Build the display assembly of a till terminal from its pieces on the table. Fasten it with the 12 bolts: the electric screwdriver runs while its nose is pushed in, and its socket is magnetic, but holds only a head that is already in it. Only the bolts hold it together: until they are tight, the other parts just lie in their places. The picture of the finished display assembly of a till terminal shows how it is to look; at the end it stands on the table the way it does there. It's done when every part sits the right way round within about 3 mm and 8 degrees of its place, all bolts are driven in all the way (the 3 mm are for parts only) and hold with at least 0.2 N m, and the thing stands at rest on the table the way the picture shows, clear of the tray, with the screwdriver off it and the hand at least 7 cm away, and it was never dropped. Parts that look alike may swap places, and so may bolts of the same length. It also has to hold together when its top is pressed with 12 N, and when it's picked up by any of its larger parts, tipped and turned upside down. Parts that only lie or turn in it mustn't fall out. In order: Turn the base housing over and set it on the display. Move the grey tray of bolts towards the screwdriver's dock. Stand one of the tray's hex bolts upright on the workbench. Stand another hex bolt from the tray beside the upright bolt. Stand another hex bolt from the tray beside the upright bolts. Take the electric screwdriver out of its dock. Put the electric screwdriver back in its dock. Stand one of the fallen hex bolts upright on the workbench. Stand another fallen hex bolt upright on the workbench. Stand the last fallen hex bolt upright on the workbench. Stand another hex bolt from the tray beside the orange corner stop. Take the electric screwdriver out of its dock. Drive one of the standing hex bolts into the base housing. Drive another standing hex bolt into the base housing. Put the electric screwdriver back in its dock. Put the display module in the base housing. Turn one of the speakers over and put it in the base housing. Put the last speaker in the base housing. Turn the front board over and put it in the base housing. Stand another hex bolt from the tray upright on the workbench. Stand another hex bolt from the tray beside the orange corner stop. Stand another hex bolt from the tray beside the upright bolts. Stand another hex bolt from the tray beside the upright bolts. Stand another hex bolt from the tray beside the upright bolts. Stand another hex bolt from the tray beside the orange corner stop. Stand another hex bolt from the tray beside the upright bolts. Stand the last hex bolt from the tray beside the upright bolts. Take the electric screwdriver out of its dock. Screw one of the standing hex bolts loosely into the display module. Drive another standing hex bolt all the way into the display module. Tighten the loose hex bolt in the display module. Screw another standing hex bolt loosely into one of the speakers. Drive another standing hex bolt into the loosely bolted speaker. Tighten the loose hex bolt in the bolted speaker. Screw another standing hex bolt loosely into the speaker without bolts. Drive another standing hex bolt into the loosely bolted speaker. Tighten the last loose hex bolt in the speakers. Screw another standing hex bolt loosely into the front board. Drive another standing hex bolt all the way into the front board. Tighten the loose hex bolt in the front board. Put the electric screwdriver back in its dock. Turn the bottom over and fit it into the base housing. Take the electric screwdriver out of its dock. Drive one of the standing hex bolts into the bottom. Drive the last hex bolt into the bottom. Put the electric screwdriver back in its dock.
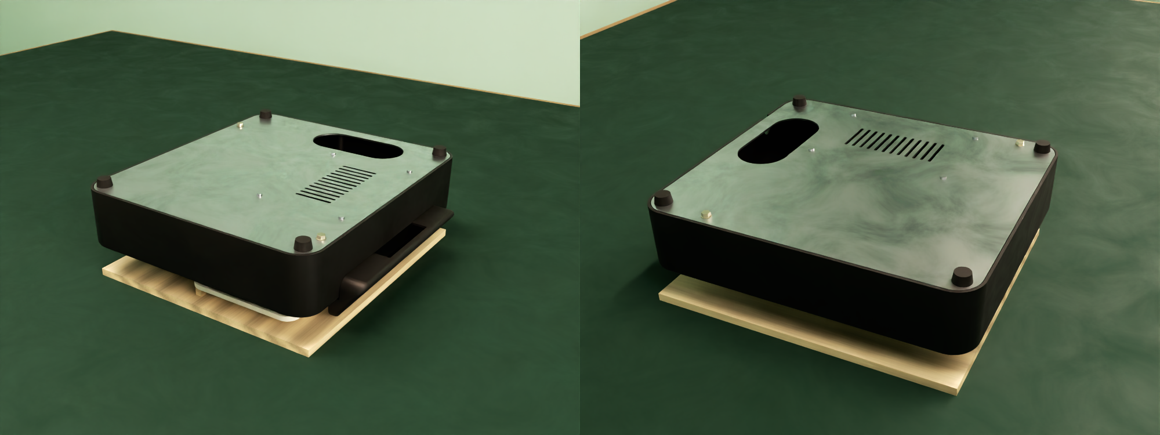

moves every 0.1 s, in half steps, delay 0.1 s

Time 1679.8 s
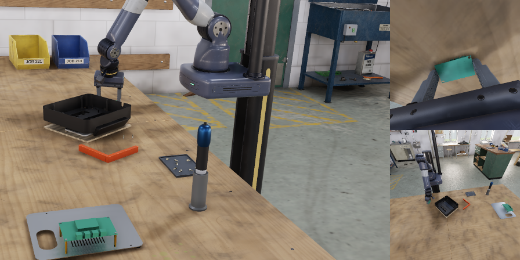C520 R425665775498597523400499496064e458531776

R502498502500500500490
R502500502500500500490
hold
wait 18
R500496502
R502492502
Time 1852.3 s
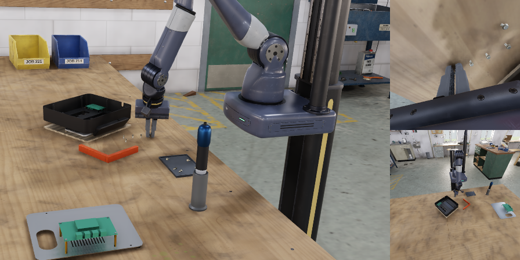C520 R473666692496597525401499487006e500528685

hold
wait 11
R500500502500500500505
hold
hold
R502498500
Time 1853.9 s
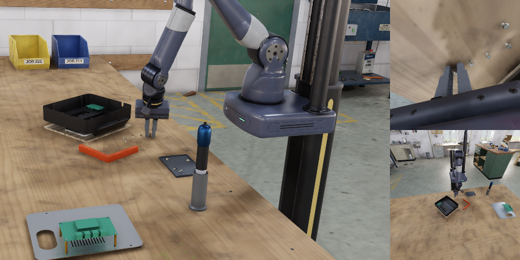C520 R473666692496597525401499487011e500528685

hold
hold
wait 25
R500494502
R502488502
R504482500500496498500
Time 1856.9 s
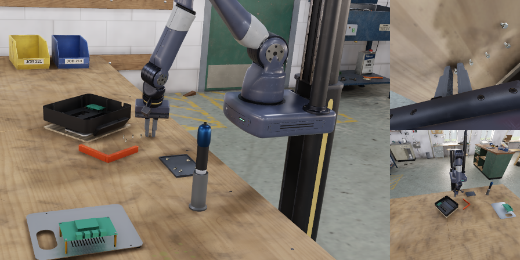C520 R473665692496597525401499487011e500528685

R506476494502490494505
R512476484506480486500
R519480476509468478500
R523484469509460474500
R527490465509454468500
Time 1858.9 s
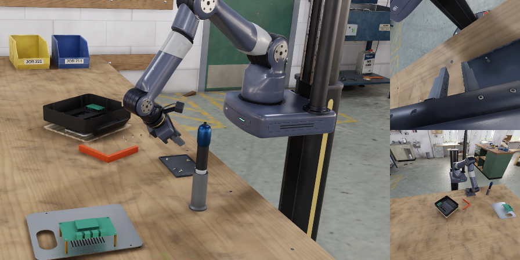C520 R501653653555563555542537417026e505545653

R531492467481476452500
R525500471483480458500
R517514478487486466505
R510526488491492478500
R506534496494496490500
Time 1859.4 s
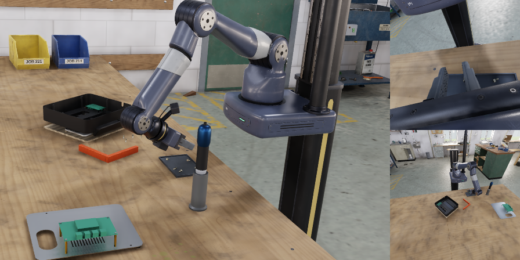C520 R507654645565548559566503424031e504557646

R502532500498498498497
R500524502
R500512502
R502504502
hold
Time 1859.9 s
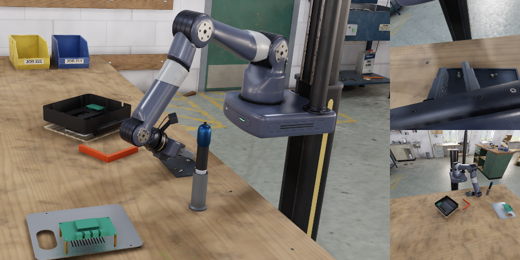C520 R507661645566547559567500425028e503564644

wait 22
R502498502500500500492
R502500502
R502502502
R502502500500502500492
R502502500
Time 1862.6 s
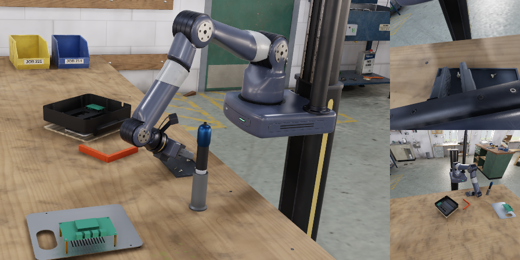C520 R507661645566547559567500425020e503564644

R502506502
R502508504
R502508502
R502506502
R502504500498500500503
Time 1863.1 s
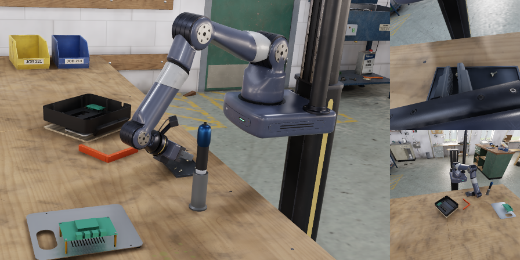C520 R508663645566547558566500425012e503566644

R500504500
R500504502500500500496
R502502502
R502498502
hold
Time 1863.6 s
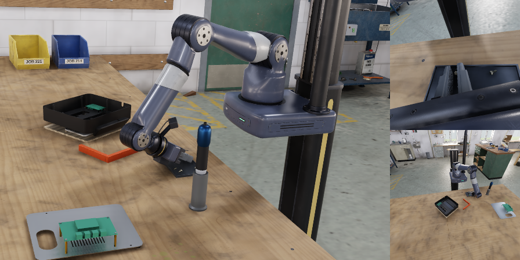C520 R508664644566547558566500425011e503567644

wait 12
R500500502500500500496
hold
R500498502500500500496
R502498502498500500497
hold
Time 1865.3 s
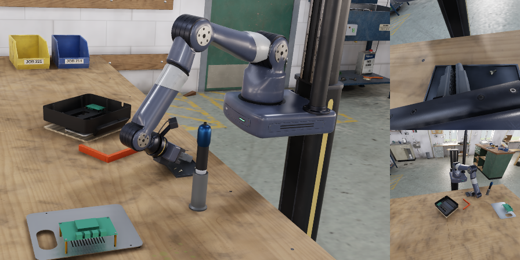C520 R508664644566547558566500425007e503567644

R500498502500500500500
R500500502
hold
hold
hold
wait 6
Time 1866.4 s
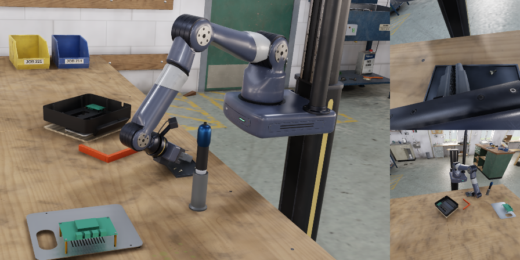C520 R508664644567547558566500425006e503567644

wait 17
R502496502
R502490502
R500482504500500502500
R498470506502502504500
R492462508504506512500
R486466514507510522500
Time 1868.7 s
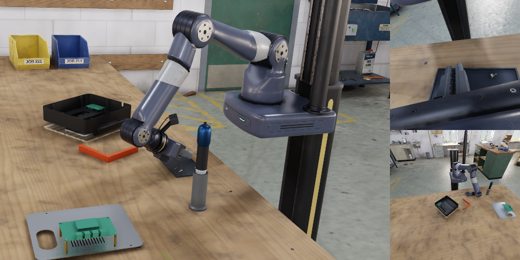C520 R507660645566548558565501424006e503563645

R477476521511516534500
R471490529513522544500
R465500533515526550500
R461502531515528552500
R459502531513530552500
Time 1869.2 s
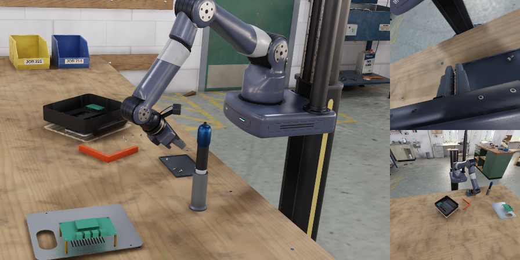C520 R501656651557563553546530416006e504550651

R457502531511532550500
R457502531509532548500
R457502531507534550500
R457502533505536550500
R457504535505538546500
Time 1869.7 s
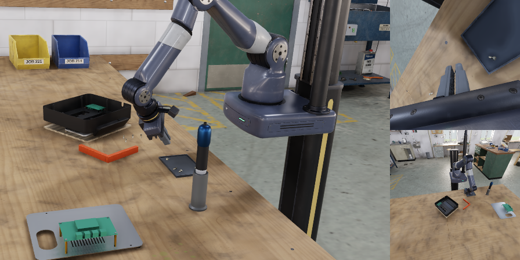C520 R489657659537581546499550413006e504539660

R457504537503540546500
R459502535499540546500
R459502535497542544500
R459502533495544542500
R457500533491544542500
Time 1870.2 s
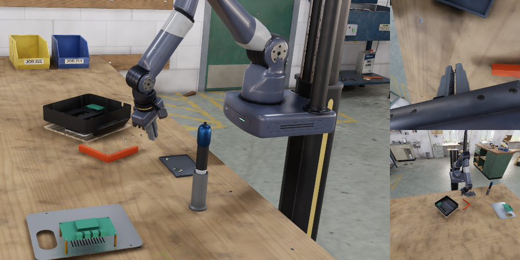C520 R478658667518591538451541423006e504531669

R457496535489546540500
R459498533489544536500
R463504529489538532500
R471512521489528524500
R484520512494518514500
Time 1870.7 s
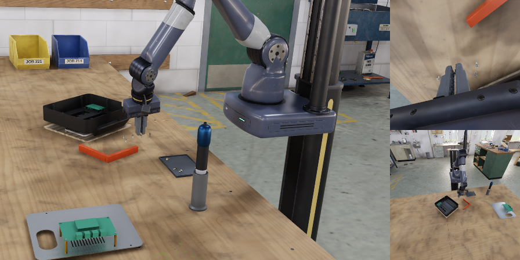C520 R466658676497596526414511451006e504527678

R492524506498510508500
R496520502498504504500
R498512502
hold
hold
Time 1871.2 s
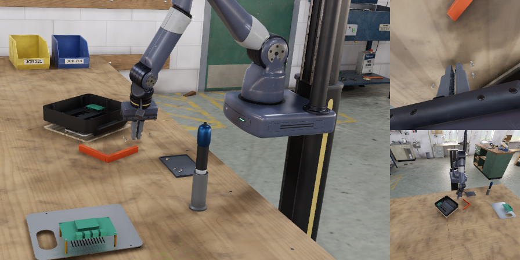C520 R462664678491597522408500462006e500530679

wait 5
R502502500
R502506500
R502506500
R502506502
R502506502
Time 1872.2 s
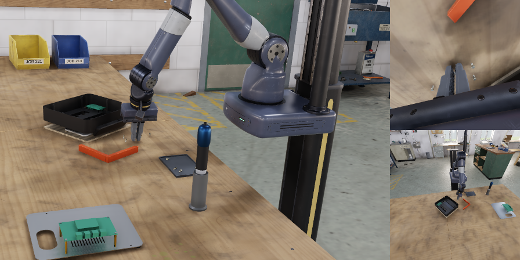C520 R462665678491597522408500462006e500531678

R500506500
R502498502
hold
R500500500
R500500500
hold
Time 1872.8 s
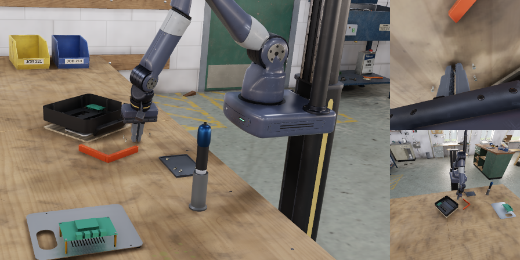C520 R463666678491597523408500462006e499531678

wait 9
R502498502500500500505
hold
hold
R500500500
hold
hold
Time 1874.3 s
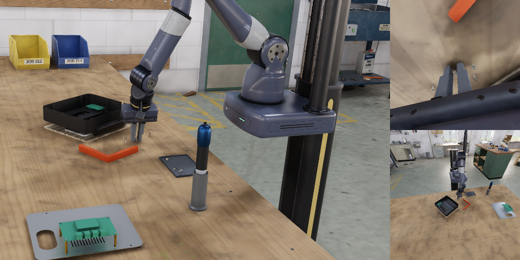C520 R462666678491597523408500462011e499531678

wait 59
R502496502
R502490502
R502482500502496498500
R506478496504490496500
R510478490506482490504
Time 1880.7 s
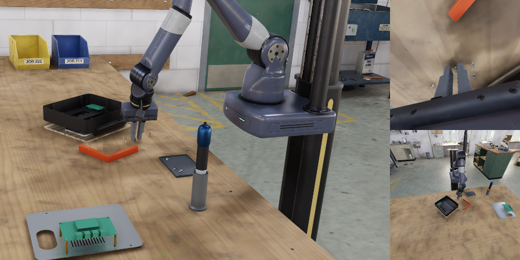C520 R463664678491597523408501461011e501530678

R516480484510470482500
R518486480515460476500
R523492475517452470500
R525494475517450466500
R525494475515450466500
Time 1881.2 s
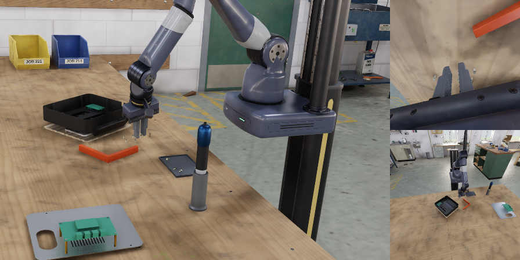C520 R467659673500595532427522435015e503530673

R527494475515452464500
R525492475513452462505
R525492475511454460504
R525490475511456460500
R527490473509456458500
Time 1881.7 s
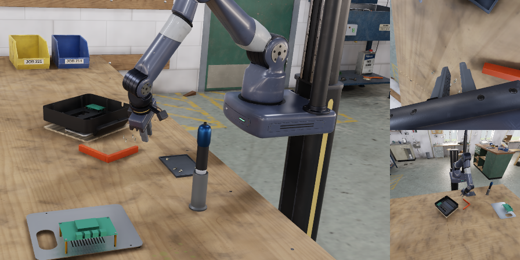C520 R474658666513587547475549417020e504535664

R525490471507458456500
R525492473507458454503
R527492473505460454500
R527490473503462452504
R527490473503464450500
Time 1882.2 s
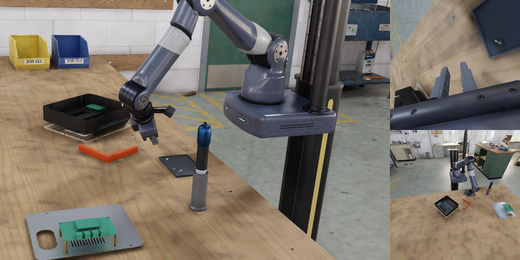C520 R480655658525575561532553422022e505544654

R527492473503466448500
R527490473501468448500
R525490473499470448503
R525492477497472448500
R522500481497478452500
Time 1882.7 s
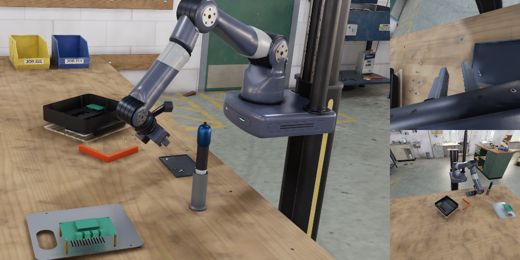C520 R487653650536560572573531438027e506555646

R518510484499484462500
R512524490499488474500
R508534496498494488500
R504534500500498496504
R502524502
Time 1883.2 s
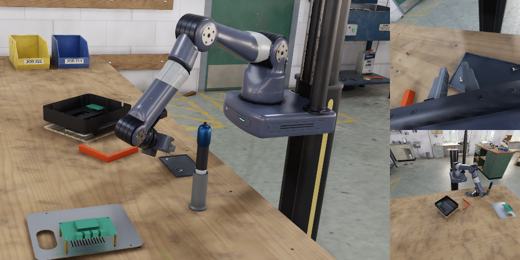C520 R491657645542547577588500452027e506567641

R500514502500500500497
hold
hold
hold
hold
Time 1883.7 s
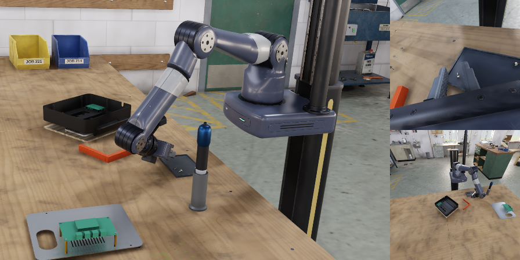C520 R491661645542547578588500453028e505571640

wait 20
R502498502500500502492
R500500500
R500502498500502500492
R500504498500502500492
R500504500
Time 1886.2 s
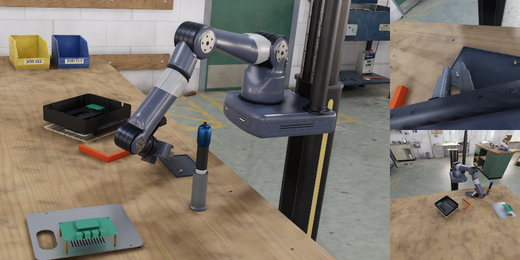C520 R491661644542547578588500452016e505571640

R502506500
R502508502
R502508502
R502506502
R502504502
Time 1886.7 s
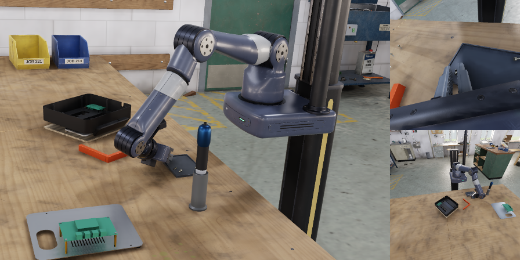C520 R491664644542547577588500452012e505573640

R500502502
R500498502
hold
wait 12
R502500502500500500495
hold
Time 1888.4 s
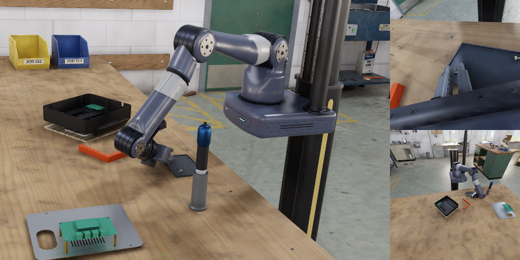C520 R491664644542547577588500452012e505574640

R502498502498500500500
R500498502498500500497
hold
hold
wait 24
R502496504
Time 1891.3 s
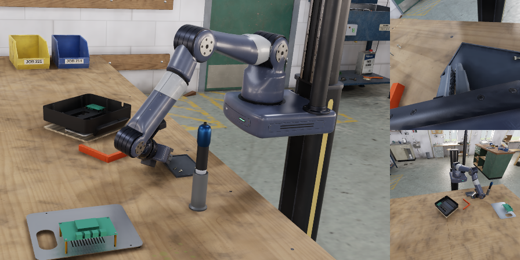C520 R491664644543547577588500452006e505573640

R502490504
R500484504496500498500
R498480510488502494500
R496482518476502487500
R491488526462502483500
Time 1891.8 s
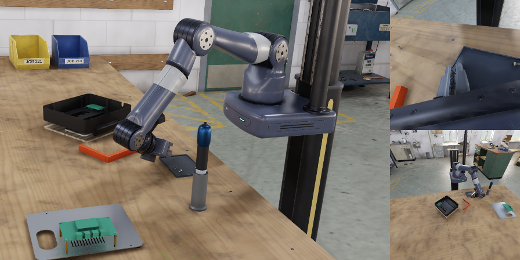C520 R491661645544549575587496451006e504569641

R487494532452502481500
R485498536444502481500
R483498540438500485500
R479498542436500492500
R477496543436500498500
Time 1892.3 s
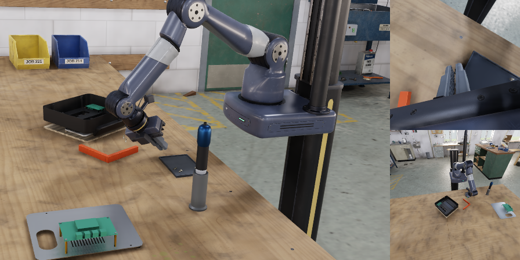C520 R487660654555572542583458464006e498552657

R475496547438498506500
R473496549440496515500
R471498551441494525500
R471498551449492533500
R469494557457490541500
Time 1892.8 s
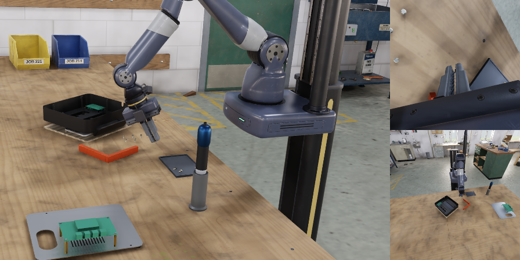C520 R480660666546589500588454491006e495536681

R465494561465488545500
R465500561475486547500
R469508553485488542500
R479516538493490528500
R489522522500494516500
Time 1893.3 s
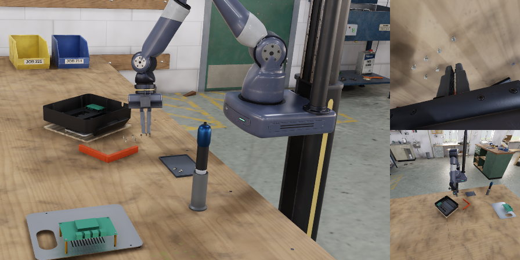C520 R470660683507597475599495511006e499526699

R496520508
R498514500
R500506500
hold
R502498500500500502500
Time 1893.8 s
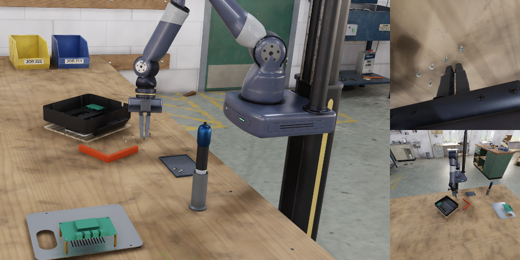C520 R469664684503597476599500512006e496528701

hold
hold
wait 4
R500502500
R500506500
R502506500
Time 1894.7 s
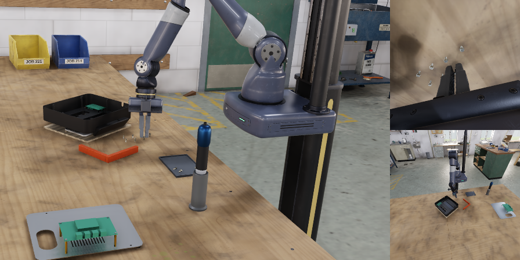C520 R469665684503597476599500512006e496528701

R502504500
R502504502
R502498500
hold
hold
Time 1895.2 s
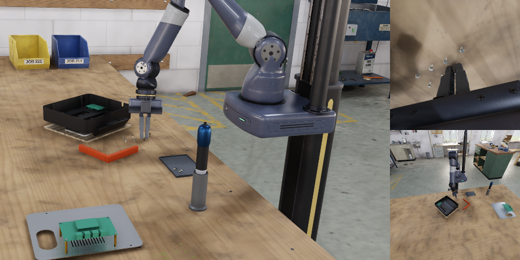C520 R469665684503597475599501512006e496529701

R500500502
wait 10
R502498500500500500505
hold
hold
hold
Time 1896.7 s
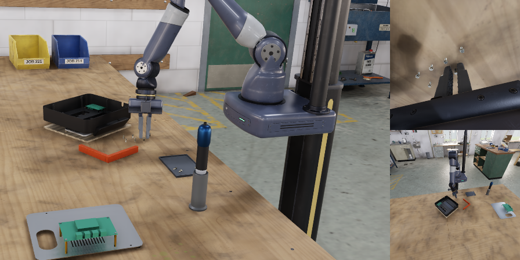C520 R469665684503597476599500512011e496529701

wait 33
R500496500
R500490500
R500480500
R502468502
R502460502
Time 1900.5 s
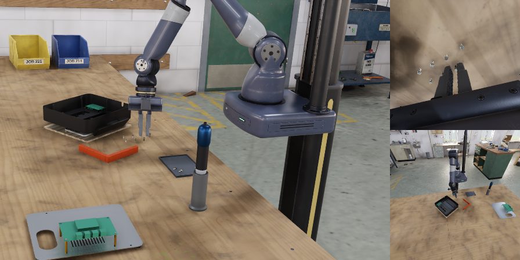C520 R469663684503597476599500512011e497527701

R500456502
R500462500
R502472500
R502486500
hold
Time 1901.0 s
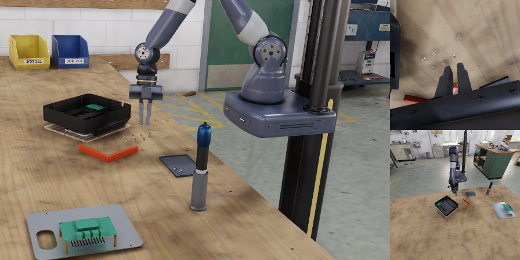C520 R469653684502597476599501512011e504520701

hold
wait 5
B500504500
B499515501
R502498498 B498530501
B497543502
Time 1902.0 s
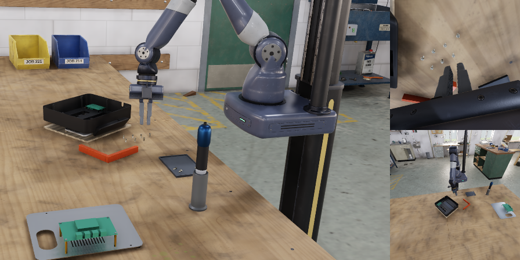C520 R470653682503597475599500512011e505520699

B497547502
B497544502
B498532501
B499515501
hold
